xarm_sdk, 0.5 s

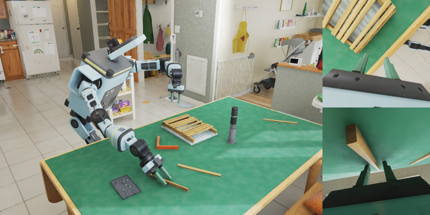R 744 -586 16, 76 -13 -64, 18 98 0, 36. L 549 137 148, 0 -8 -100, -100 4 0, 44. Base. Camera 1091 -1533 804, -34 86 -37, 93 36 0
right.set_servo_cartesian([744.4, -586.3, 16.3, 179.7, 50.1, 169.5])
right.set_gripper_position(282)
left.set_servo_cartesian([549.2, 137.2, 147.8, -179.9, -4.5, -92.5])
left.set_gripper_position(342)
base.move(0.0, 0.0, 0.0)

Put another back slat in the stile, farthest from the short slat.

right.set_servo_cartesian([744.5, -586.2, 15.3, 179.7, 50.1, 169.5])
right.set_gripper_position(3)
left.set_servo_cartesian([548.9, 137.3, 148.0, -179.9, -4.5, -92.6])
base.move(0.1, 0.1, 0.0)
